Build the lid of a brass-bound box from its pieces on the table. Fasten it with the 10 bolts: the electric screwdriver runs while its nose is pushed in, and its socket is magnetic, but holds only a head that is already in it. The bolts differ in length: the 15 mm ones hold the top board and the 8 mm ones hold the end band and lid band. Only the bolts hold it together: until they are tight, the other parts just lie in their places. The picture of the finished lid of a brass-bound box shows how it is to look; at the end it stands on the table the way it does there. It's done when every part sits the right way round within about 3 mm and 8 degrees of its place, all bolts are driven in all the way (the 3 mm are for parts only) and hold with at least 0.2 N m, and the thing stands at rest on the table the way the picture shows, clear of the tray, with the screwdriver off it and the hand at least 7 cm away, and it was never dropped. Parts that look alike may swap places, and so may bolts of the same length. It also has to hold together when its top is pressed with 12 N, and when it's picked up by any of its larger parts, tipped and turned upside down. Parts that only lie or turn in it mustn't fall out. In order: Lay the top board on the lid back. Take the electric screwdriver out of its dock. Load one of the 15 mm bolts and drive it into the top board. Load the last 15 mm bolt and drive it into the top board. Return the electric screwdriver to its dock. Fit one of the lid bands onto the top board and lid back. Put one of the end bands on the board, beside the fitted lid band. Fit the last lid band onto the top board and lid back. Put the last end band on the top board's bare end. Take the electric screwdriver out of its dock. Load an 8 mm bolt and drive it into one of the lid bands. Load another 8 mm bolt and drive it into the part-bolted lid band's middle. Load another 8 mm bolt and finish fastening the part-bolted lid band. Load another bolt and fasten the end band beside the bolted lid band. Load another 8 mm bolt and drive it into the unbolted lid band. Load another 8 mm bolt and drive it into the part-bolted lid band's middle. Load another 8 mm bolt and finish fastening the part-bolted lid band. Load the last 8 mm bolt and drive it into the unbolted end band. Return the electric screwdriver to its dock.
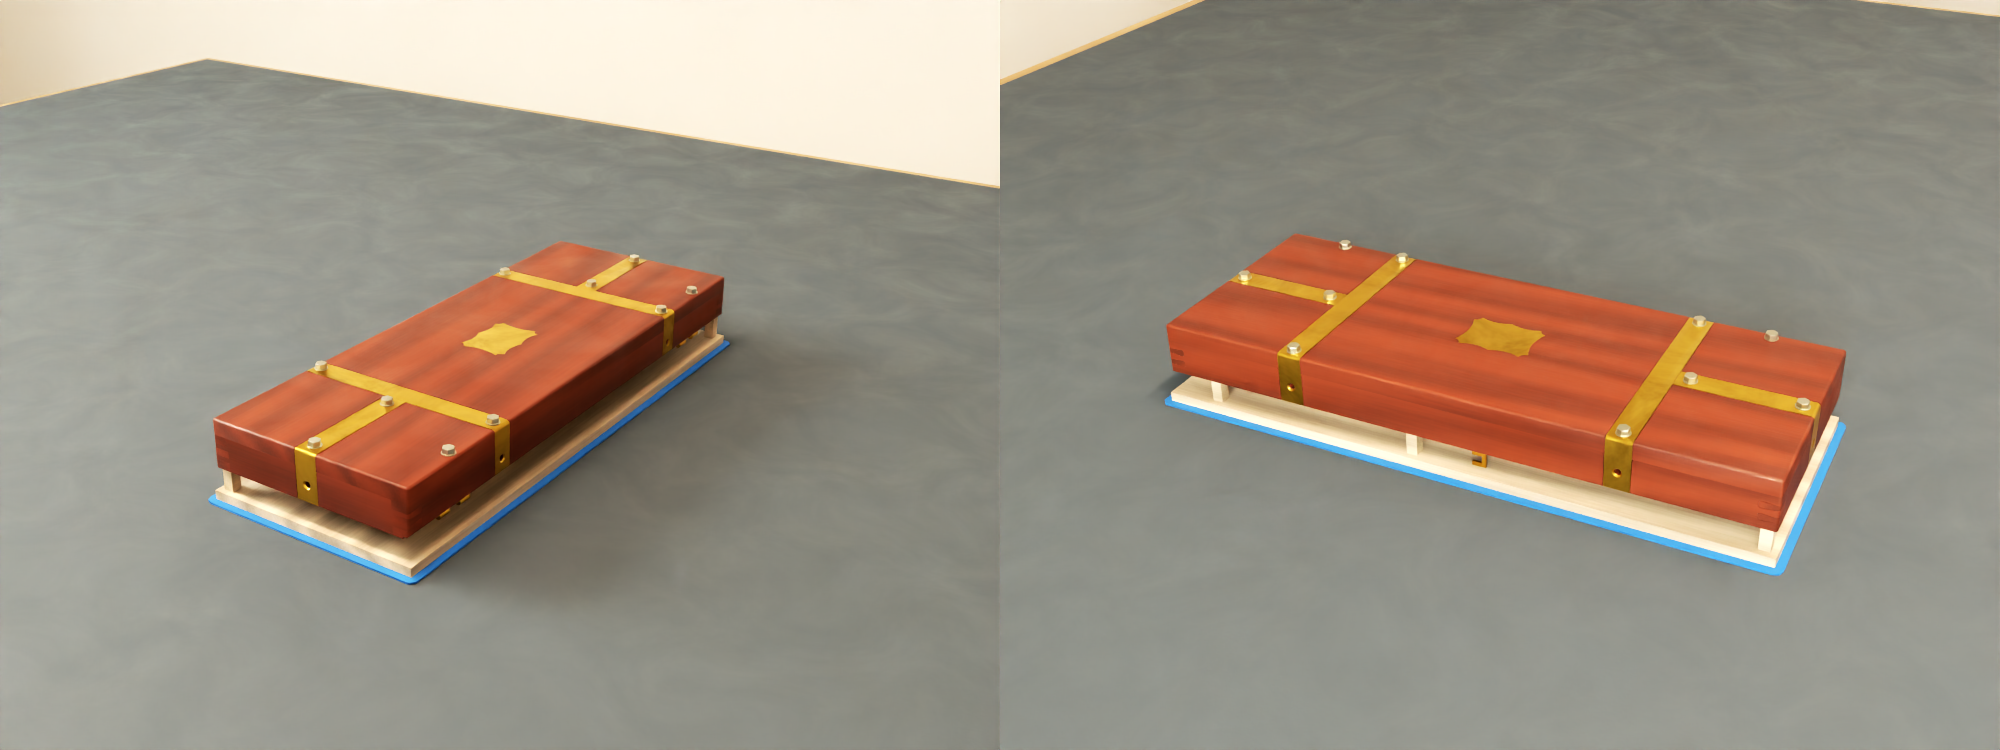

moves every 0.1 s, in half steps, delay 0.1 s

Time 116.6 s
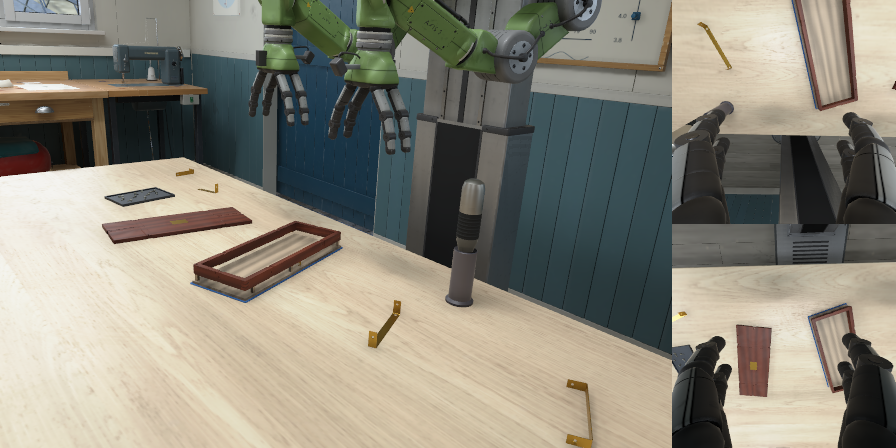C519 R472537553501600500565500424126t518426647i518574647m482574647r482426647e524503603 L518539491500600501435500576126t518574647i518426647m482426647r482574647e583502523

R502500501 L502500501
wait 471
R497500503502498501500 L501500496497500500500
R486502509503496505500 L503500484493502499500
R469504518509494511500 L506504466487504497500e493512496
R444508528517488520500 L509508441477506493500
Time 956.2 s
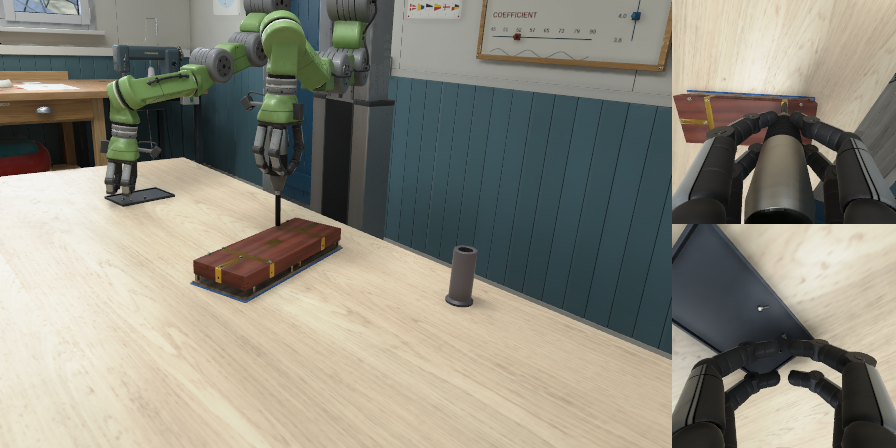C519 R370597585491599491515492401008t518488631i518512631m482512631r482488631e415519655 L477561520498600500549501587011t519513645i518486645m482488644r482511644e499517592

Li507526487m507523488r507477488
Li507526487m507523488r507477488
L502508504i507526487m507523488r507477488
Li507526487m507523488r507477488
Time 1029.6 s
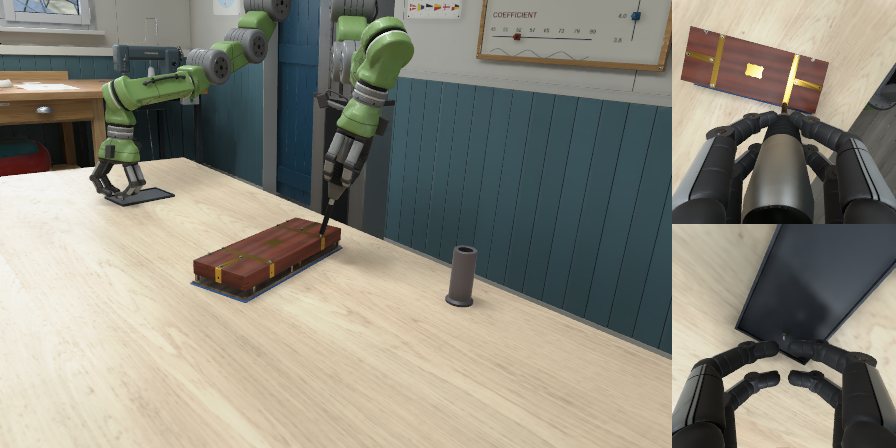C519 R370597581491599491598507483008t518488630i518512631m482512631r482488631e414520653 L508560503473596508531501595011t519513645i518486645m482488644r482512644e517510575

L503498503i509526486m509522489r508476486
L503496503i509526486m509522489r508476486
L500494506498500499500i509526486m509522489r508476486
L489490509496500489500i509526486m509522489r508476486
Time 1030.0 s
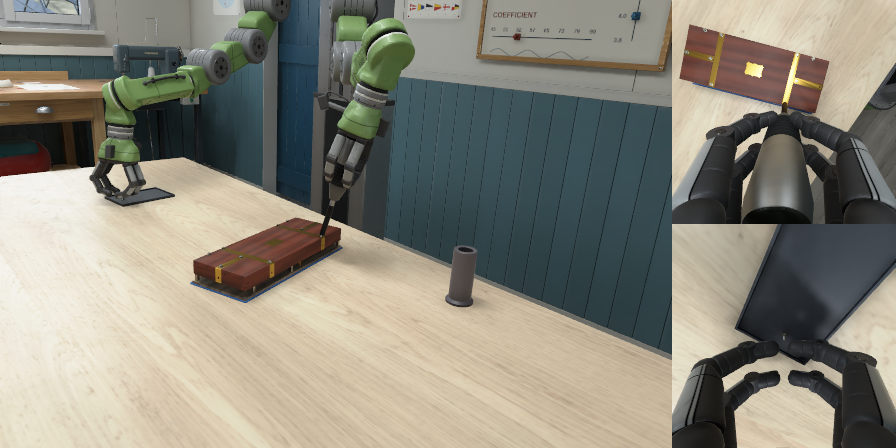C519 R370597581491599491598507483008t518488630i518512631m482512631r482488631e414520653 L508560503473596508531501595011t519513645i518486645m482488644r482512644e518510575

L478488513493500481500i508526486m509522489r508476486
L471490515490500475500i508526486m509522489r508476486
L470492516490500475500i508526486m509522489r508476486
L471492515491500477500i508526487m509522489r508476486
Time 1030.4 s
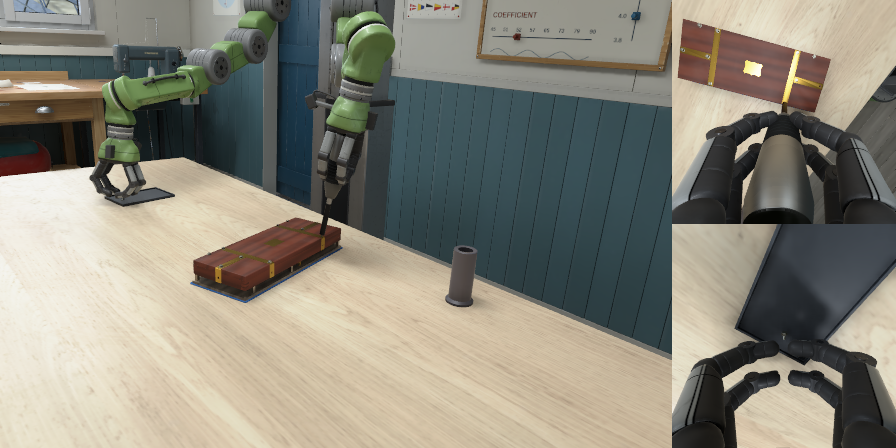C519 R370597581491599491598507483008t518488630i518512631m482512631r482488631e414520653 L505559505484599503531502595011t519513644i518486645m482488644r482512644e513512579

L477494512494500482500i508526486m509522489r508476486
L488496508498500490500i508526487m509522489r508476486
Li508526486m509522489r508476486
L500494503i508526487m509522489r508476486
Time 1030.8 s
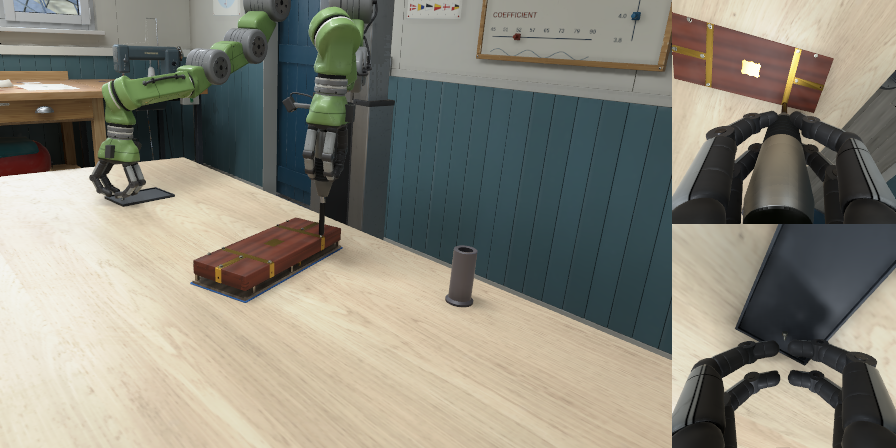C519 R370597581491599491598507483008t518488630i518512631m482512631r482488631e414520653 L500559507497600499531502595011t519513645i518486645m482488644r482512644e508515582

Li508526487m509522489r508476486
Li508526487m509522489r508476486
Li508526487m509522489r508476486
Li508526487m508522489r508476486
Li508526486m508522489r508476486
Li508526486m508522489r508476486
Li508526486m508522489r508476486
Li508526487m508522489r508476486
Li508526487m508522489r508476486
Li508526487m508522489r508476486
Li508526486m508522489r508476486
Li508526486m508522489r508476486
Li508526486m508522489r508476486
Li508526487m508522489r508476486
Li508526487m508522489r508476486
Li508526487m508522489r508476486
Li508526486m508522489r508476486
Li508526486m508522489r508476486
Li508526487m508522489r508476486
Li508526487m508522489r508476486
Li508526487m508522489r508476486
Li508526487m508522489r508476486
Li508526487m508522489r508476486
Li508526486m508522489r508476486
Li508526486m508522489r508476486
Li508526487m508522489r508476486
Li508526487m508522489r508476486
Li508526487m508522489r508476486
Li508526487m508522489r508476486
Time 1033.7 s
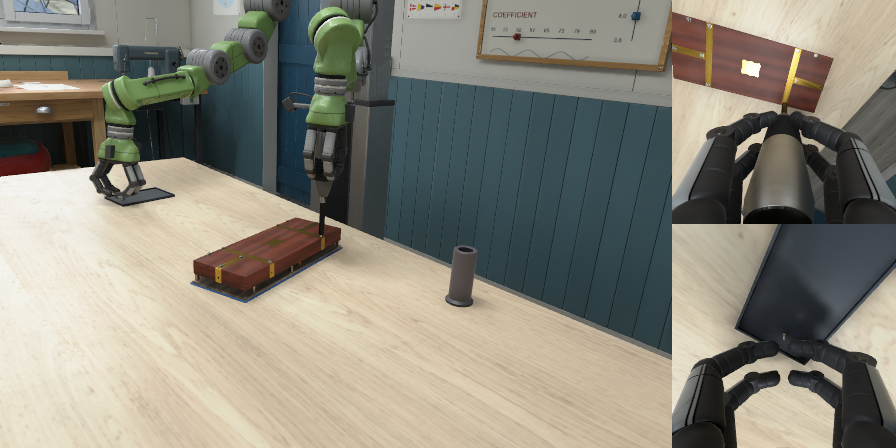C519 R370597581491599491598507483008t518488630i518512631m482512631r482488631e414520653 L500559507497600499531502595011t519513645i518486645m482488644r482512644e508515582

Li508526487m508522489r508476486
Li508526487m508522489r508476486
Li508526487m508522489r508476486
Li508526487m508522489r508476486
Li508526487m508522489r508476486
Li508526487m508522489r508476486
L500498503i508526487m508522489r508476486
L499504502i508526487m508522489r508476486
L497508503i508526486m508522489r508476486
L499510504i508526486m508522489r508476486
Li508526486m508522489r508476486
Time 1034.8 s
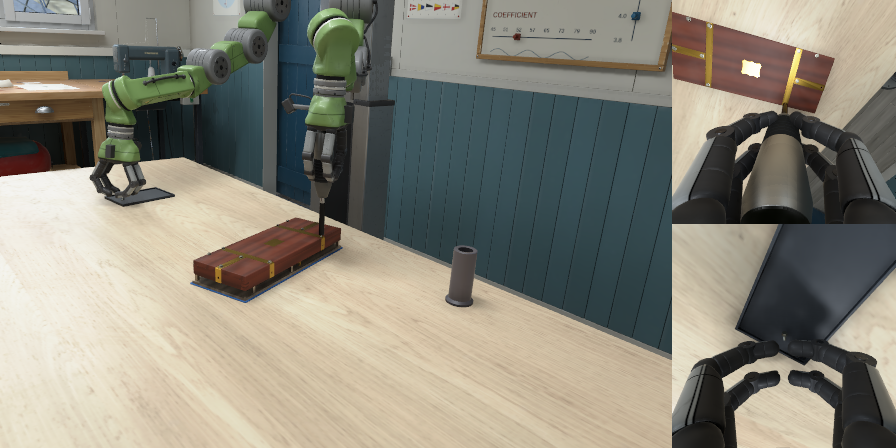C519 R370597581491599490598507483008t518488630i518512631m482512631r482488631e414520653 L500560507497600499531502595011t519513644i518486645m482488644r482511643e507515582

L500508503i508526486m508522489r508476486
L500508503500500500500i508526486m508522489r508476486
Li508526486m508522489r508476486
L502506504i508526487m508522489r508476487
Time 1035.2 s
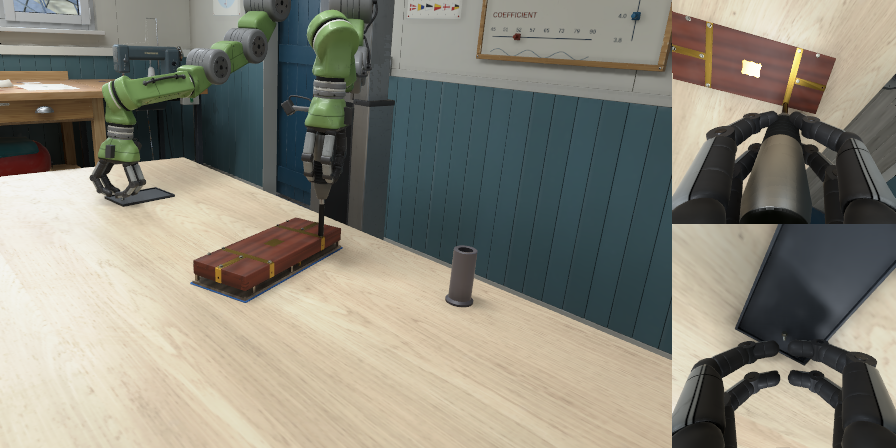C519 R370597581491599491598507483008t518488630i518512631m482512631r482488631e414520653 L500560506497600499531502595011t519513644i518486645m482488644r482511643e507515582

L503506505i508526487m508522489r508476487
Li508526487m508522489r508476487
L500508506i508526486m508522489r508476486
Li508525487m508522489r508476486
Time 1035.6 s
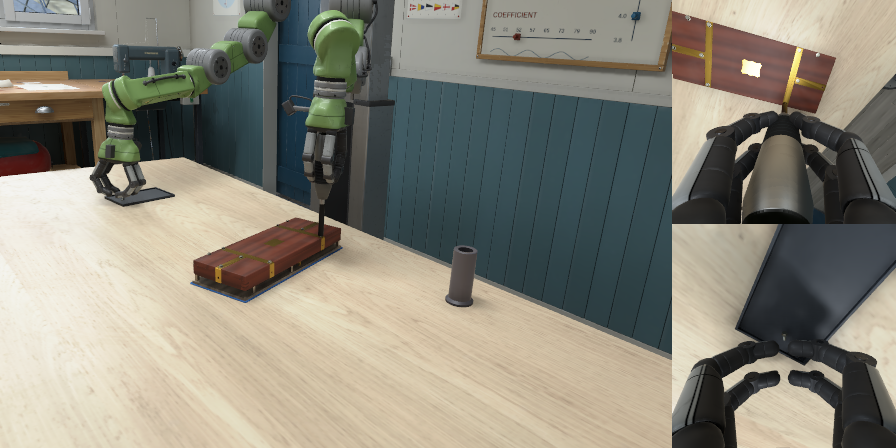C519 R370597581491599490598507483008t518488630i518512631m482512631r482488631e414520653 L500560506497600498531502595011t519513644i518486645m482488644r482511644e507516582

L499510504i508525487m508522489r508476487
Li508526487m508522489r508476487
L499508504i508526487m508522489r508476487
Li508526487m508522489r508476487
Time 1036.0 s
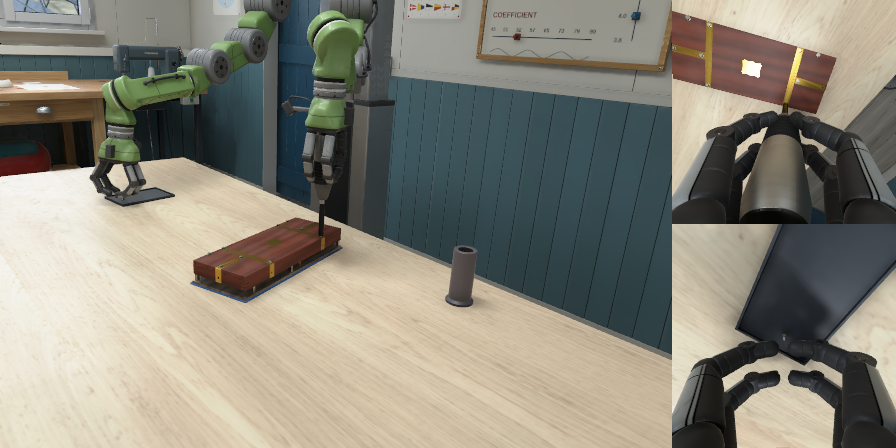C519 R370597581491599490598507483008t518488630i518512631m482512631r482488631e414520653 L500561506497600498531502595011t519513644i518486645m482488644r482511643e507516582

L502508504i508526487m508522489r508476487
Li508526487m508522489r508476487
L503510505i508526487m508523489r508476487
Li508526487m508523489r508476487
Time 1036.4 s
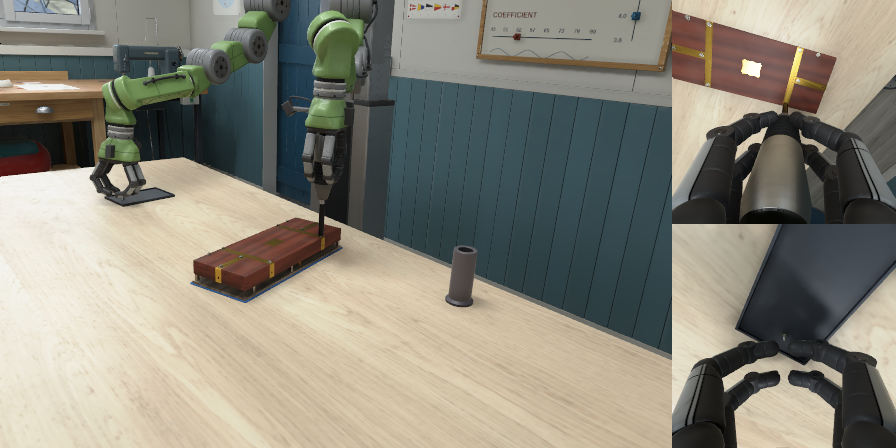C519 R370597581491599490598507483008t518488630i518512631m482512631r482488631e414520653 L500561506497600498531502595011t519513644i518486645m482488644r482511643e507516582

L500508506i508526487m508523489r508476487
Li508526487m508523489r508476487
L499510504i508526487m508523489r508476487
Li508526487m508523489r508476487
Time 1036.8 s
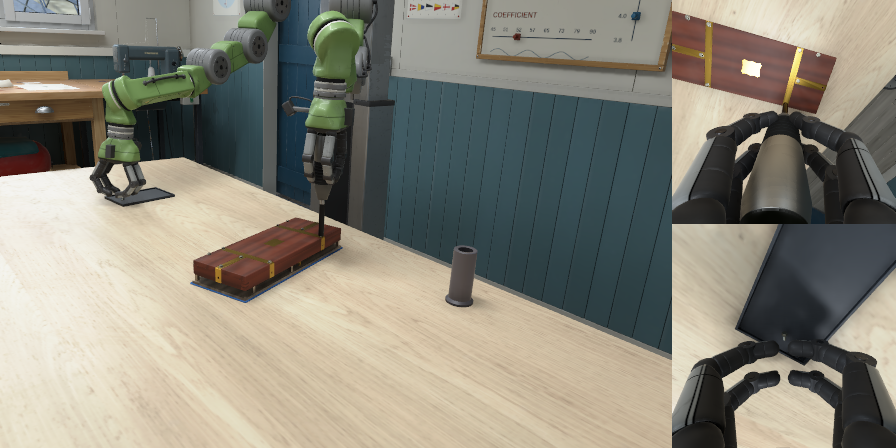C519 R370597581491599490598507483008t518488630i518512631m482512631r482488631e414520653 L500561506497600498531502595011t519513644i518486645m482488644r482511643e507516582

L500508506i508526487m508523489r508476487
Li508526487m508523489r508476487
L500510506501500498500i508526487m508523489r508476487
Li508526487m508523489r508476487
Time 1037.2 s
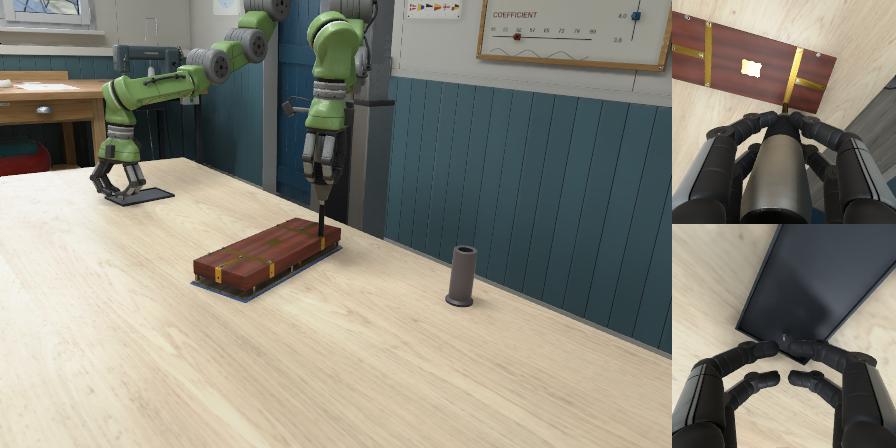C519 R370597581491599490598507483008t518488630i518512631m482512631r482488631e414520653 L500561506498600498531502595011t519513644i518486645m482488644r482511643e507516582

L500508506501500498500i508526487m508523489r508476487
Li508526487m508523489r508476487
Li508526487m508523489r508476487
L502510504i508526487m508523489r508476487
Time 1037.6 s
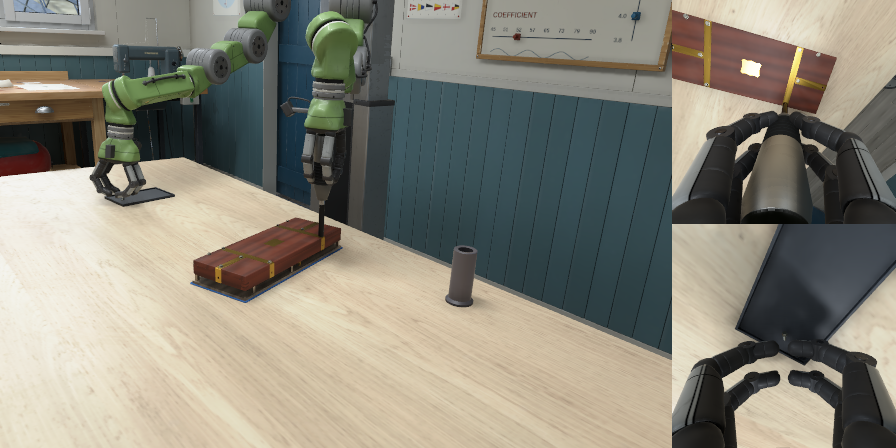C519 R370597581491599490598507483008t518488630i518512631m482512631r482488631e414520653 L500561506498600499531502595011t519513644i518486645m482488644r482511644e507516582

Li508526487m508523489r508476487
Li508526487m508523489r508476487
L500508506i508526487m508523489r508476487
Li508526487m508523489r508476487
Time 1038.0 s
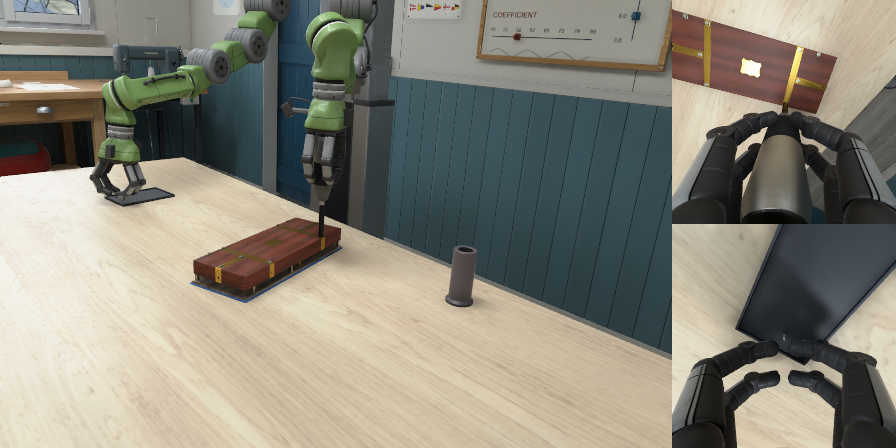C519 R370597581491599490598507483008t518488630i518512631m482512631r482488631e414520653 L500561506498600499531502595011t519513644i518486645m482488644r482511644e507516582

Li508526487m508523489r508476487
Li508526487m508523489r508476487
Li508526487m508522489r508476487
Li508526486m508522489r508476486
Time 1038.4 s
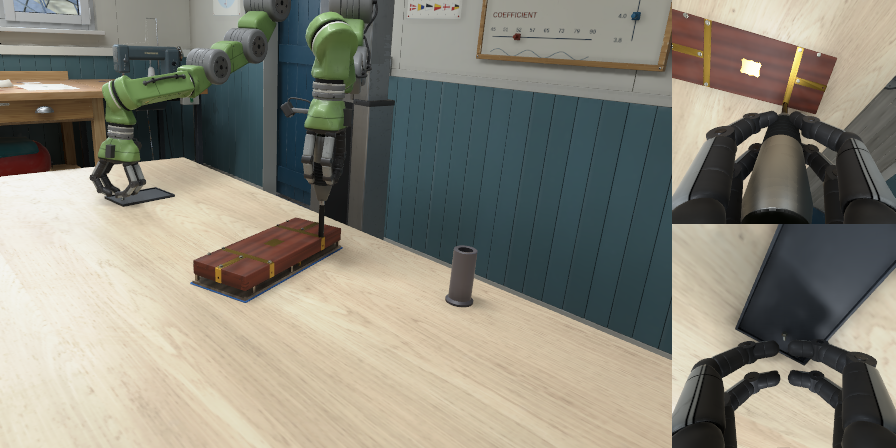C519 R370597581491599490598507483008t518488630i518512631m482512631r482488631e414520653 L500561506498600499530502595011t519513644i518486645m482488644r482512644e507516582

Li508526487m508522489r508476487
L500510506i508526487m508522489r508476487
Li508526487m508522489r508476487
Li508526487m508522489r508476487
L502508504i508526486m508522489r508476486
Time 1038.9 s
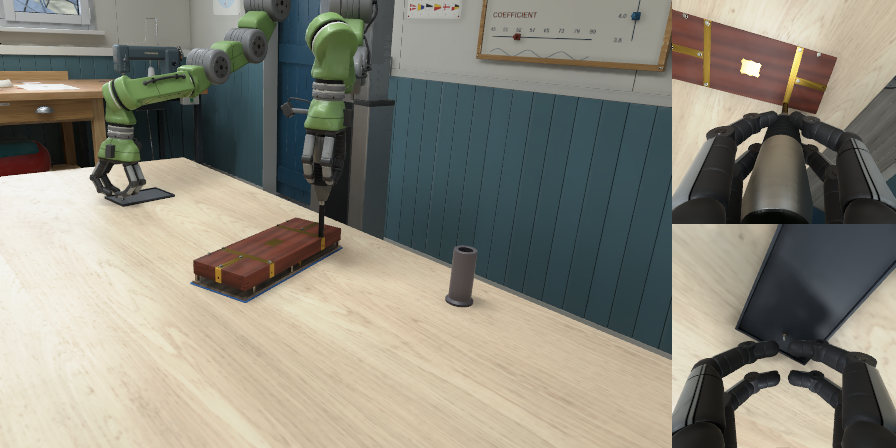C519 R370597581491599490598507483008t518488630i518512631m482512631r482488631e414520653 L500561506498600498531502595011t519513644i518486645m482488644r482512644e507516582

Li508526486m508522489r508476486
Li508526487m508522489r508476487
Lt497483492i508526487m508522489r508476487
Li508526487m508522489r508476487e498392517
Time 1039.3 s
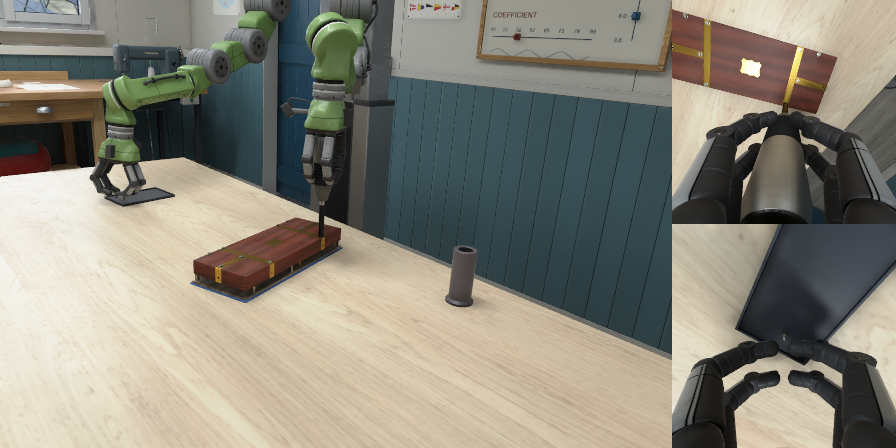C519 R370597581491599490598507483008t518488630i518512631m482512631r482488631e414520653 L500561506498600499531502595011t519513644i518486645m482488644r482512644e507516582

L500506506i508526486m508522489r508476486
L503506508i508526486m508522489r508476486
L503498508i508526486m508522489r508476486e499498507
L502490504i508526486m508522489r508476486
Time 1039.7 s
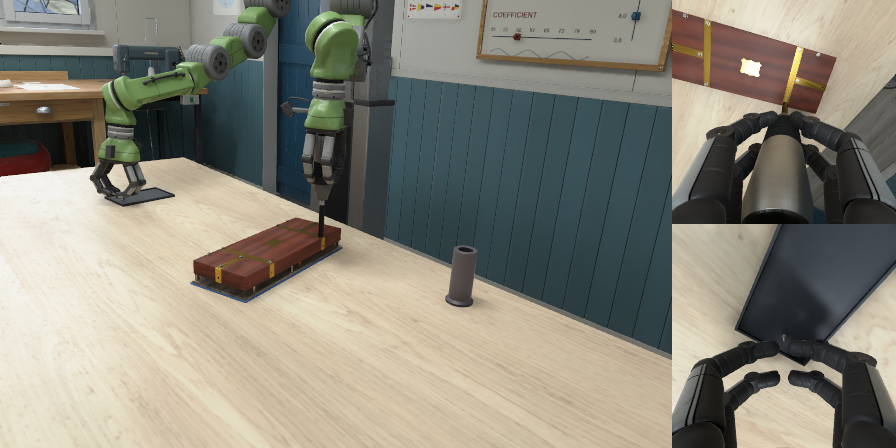C519 R370597581491599491598507483008t518488630i518512631m482512631r482488631e413518652 L500560507498600499531502595011t519513644i518486645m482488643r482512644e507502584

L500488503i508526486m508522489r508476486
L500486503i508526486m508522489r508476486e497504497
Re497490497 L499484504498500499500i508526486m508522489r508476486
L500486506i508526486m508522489r508476486
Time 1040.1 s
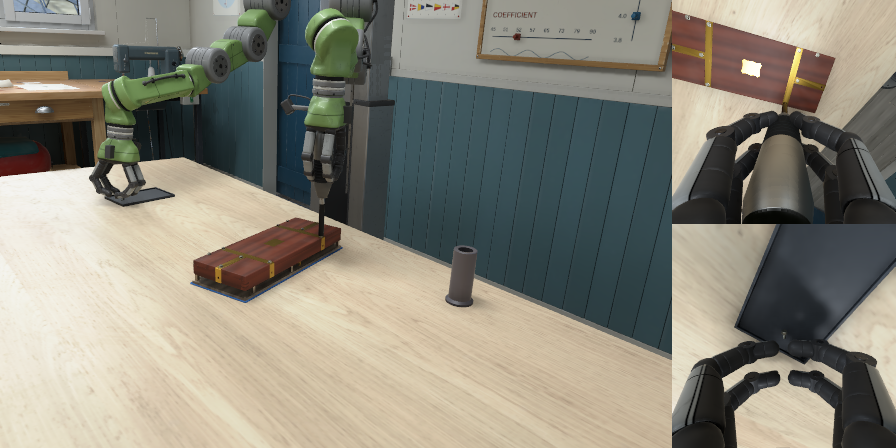C519 R370597581491599491598507483008t518488630i518512631m482512631r482488631e414519652 L500560506498600499531501595011t519513644i518486645m482488643r482512644e507503584

Li508526486m508522489r508476486
Li508526486m508522489r508476486
Li508526486m508522489r508476486
Li508526486m508522489r508476486
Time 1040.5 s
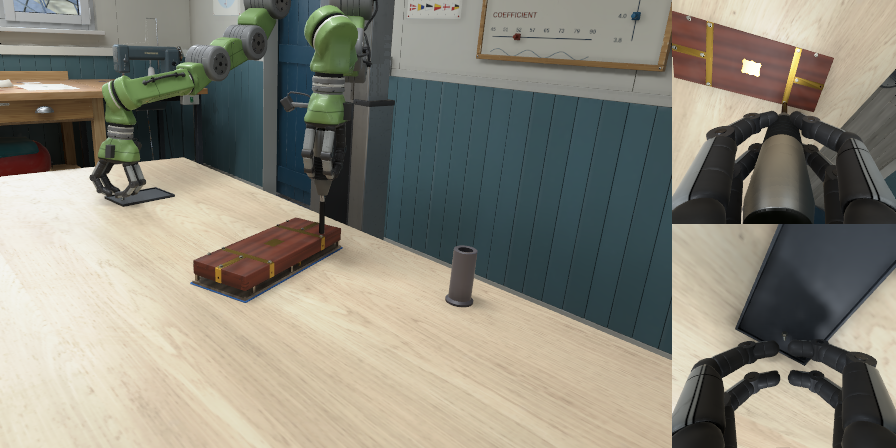C519 R370597581491599491598507483008t518488630i518512631m482512631r482488631e413518652 L500559507499600499531501595011t519513644i518486645m482488643r482512644e507503584

Li508526486m508522489r508476486
Li508526486m508522489r508476486
Li508526486m508522489r508476486
Li508526486m508522489r508476486
Li508526486m508522489r508476486
Li508526486m508522489r508476486
Li508526486m508522489r508476486
Li508526486m508522489r508476486
Li508526486m508522489r508476486
Li508526486m508522489r508476486
Li508526486m508522489r508476486
Li508526486m508522489r508476486
Li508526486m508522489r508476486
Li508526486m508522489r508476486
Li508526486m508522489r508476486
Li508526486m508522489r508476486
Li508526486m508522489r508476486
Li508526486m508522489r508476486
Li508526486m508522489r508476486
Li508526486m508522489r508476486
Li508526486m508522489r508476486
Li508526486m508522489r508476486
R502498504 Li508526486m508522489r508476486
R502502504 Li508526486m508522489r508476486
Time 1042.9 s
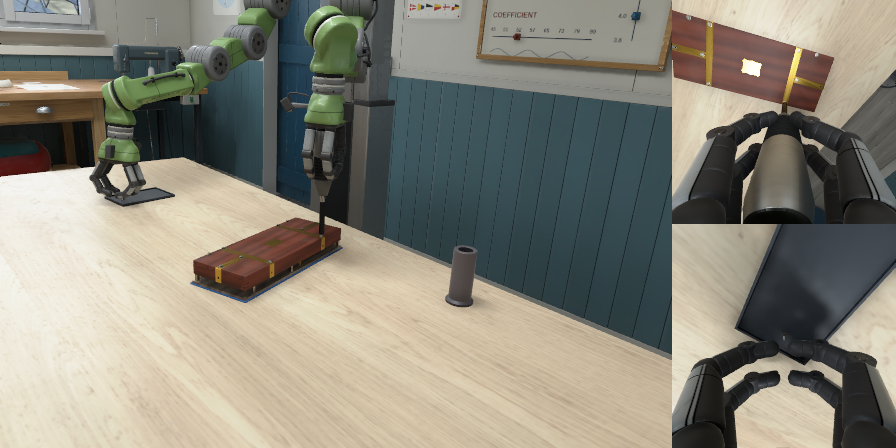C519 R370597581491599491598507483008t518488630i518512631m482512631r482488631e413518652 L500559506499600499531501595011t519513644i518486645m482488643r482512644e507503584

R500508503498502499500 Li508526486m508522489r508476486
R500510503 Li508526486m508522489r508476486
R502510504500502500500 Li508526486m508522489r508476486
R502508504 Li508526486m508522489r508476486
